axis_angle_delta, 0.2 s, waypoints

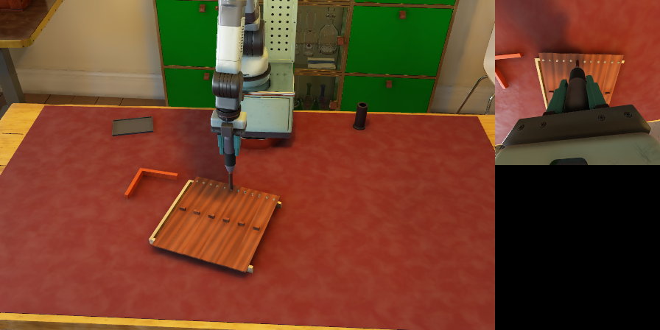R 334 -63 187, 0 0 -100, 8 100 0, 34. Camera 1525 58 1129, -77 -4 -64, -5 100 -1

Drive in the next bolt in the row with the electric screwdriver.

position: 0.0 0.0 -0.2; rotation: -0.54 -0.80 -0.26 0.1; gripper: 0.1
